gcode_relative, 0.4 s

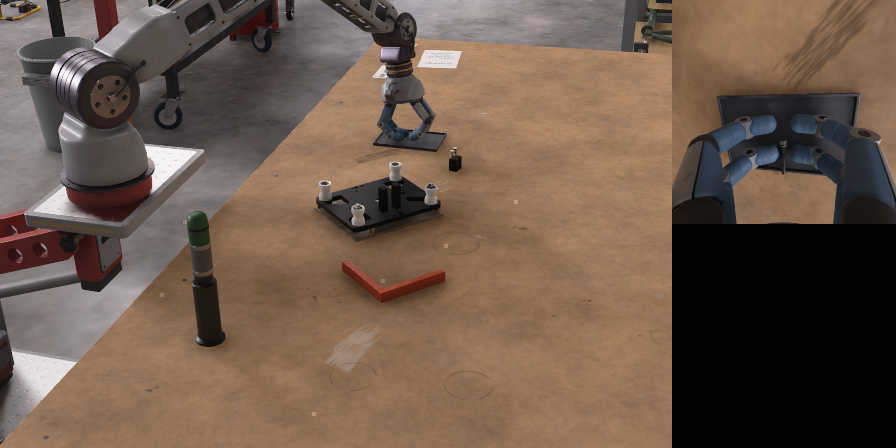R 727 574 6, 16 -10 -98, -99 4 -16, 13, tips 18 -15 130, 18 14 131, -18 14 131, -18 -14 131. Base. Camera 1272 -1524 928, -29 84 -46, 95 31 -4

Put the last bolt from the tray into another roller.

G91 G1 X0.4 Y0.7 Z-5.0 A0.0 B0.0 C0.0 S2.5
M100 (thumb) 0.0 5.2 0.0
M100 (index) 0.0 -5.7 -0.2
M100 (middle) 0.0 -5.4 -0.3
M100 (ring) 0.0 5.7 -0.2
